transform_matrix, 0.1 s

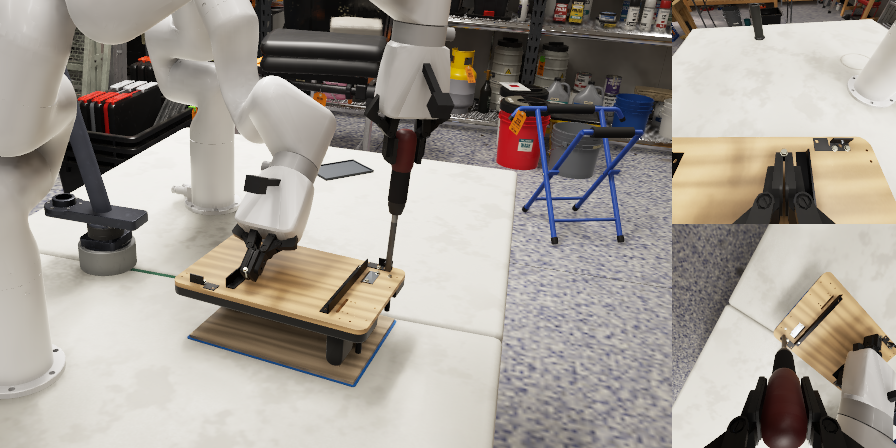R 526 -18 301, -3 -5 -100, -83 -56 5, 34. L 335 -134 128, -10 -76 -64, -99 13 0, 2. Camera 670 -1010 610, -22 89 -40, 96 26 5
right matrix: 0.558 -0.829 -0.029 0.526 -0.829 -0.556 -0.050 -0.018 0.025 0.052 -0.998 0.301; gripper: 0.034
left matrix: -0.085 -0.991 -0.101 0.335 -0.631 0.132 -0.765 -0.134 0.771 -0.002 -0.637 0.128; gripper: 0.002

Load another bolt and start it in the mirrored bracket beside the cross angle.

right matrix: 0.558 -0.830 -0.023 0.526 -0.830 -0.557 -0.041 -0.018 0.022 0.042 -0.999 0.301; gripper: 0.000
left matrix: -0.086 -0.991 -0.101 0.335 -0.631 0.132 -0.765 -0.134 0.771 -0.002 -0.637 0.128; gripper: 0.000
